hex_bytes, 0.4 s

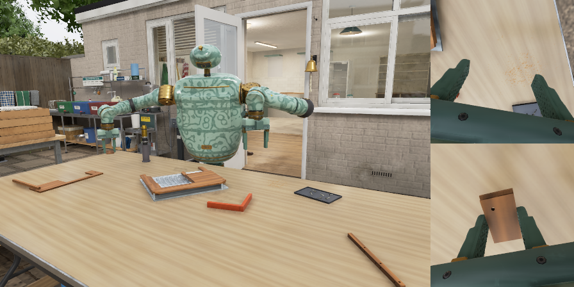R -597 342 1628, -1 100 0, 91 1 42, 40. L 170 260 1275, 0 100 0, 96 0 29, 86. Base. Camera 1182, 0 19 98, 100 2 0

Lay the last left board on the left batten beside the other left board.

39A8D67EA800800800AE580080080080080080037D800800800
